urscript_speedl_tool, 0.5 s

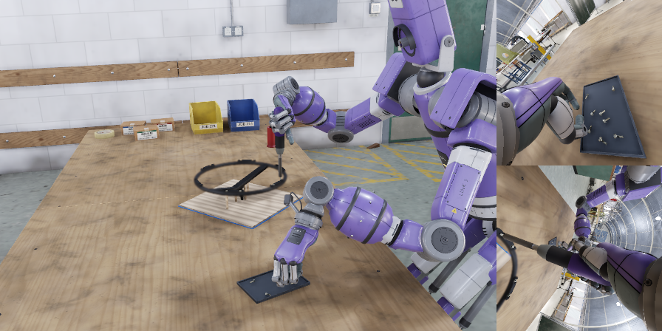R 43 376 1417, -73 38 -57, 63 4 -78, 0, tips 66 95 79, 21 39 86, 5 32 75, -11 26 60. L 70 625 980, 0 100 -1, 61 1 79, 5, tips 17 -32 106, 18 -62 107, 6 -44 74, -10 -40 66. Base. Camera 646, -1 32 95, 100 4 0

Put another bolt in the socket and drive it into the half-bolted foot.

speedl(in_tool([0.006, 0.003, 0.002, 0.00, 0.00, 0.00]), a=5) # right
rq_move(255) # right
set_thumb([0.000, 0.000, 0.000]) # right
set_index([0.000, 0.000, 0.000]) # right
set_middle([0.000, 0.000, 0.000]) # right
set_ring([0.000, 0.000, 0.000]) # right
speedl(in_tool([0.000, 0.000, 0.000, 0.00, 0.00, 0.00]), a=5) # left
rq_move(240) # left
set_thumb([0.000, 0.000, 0.000]) # left
set_index([0.000, 0.000, 0.000]) # left
set_middle([0.000, 0.000, 0.000]) # left
set_ring([0.000, 0.000, 0.000]) # left
set_base([0.000, 0.000, 0.000])
